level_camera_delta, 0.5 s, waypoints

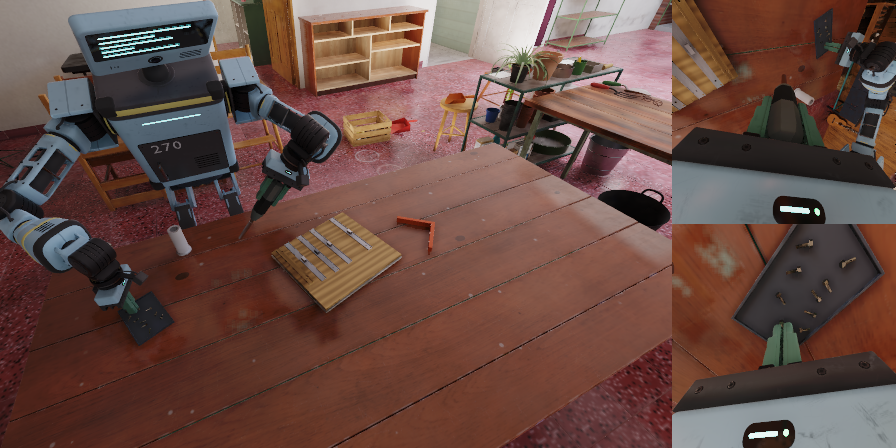R -589 751 518, 0 100 0, 18 0 -98, 2. L -195 502 684, -60 79 -10, -78 -61 -12, 34. Base. Camera 766, -2 66 75, 100 3 0

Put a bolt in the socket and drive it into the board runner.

R504473503500500499499 L500499500500500500466 B500500500
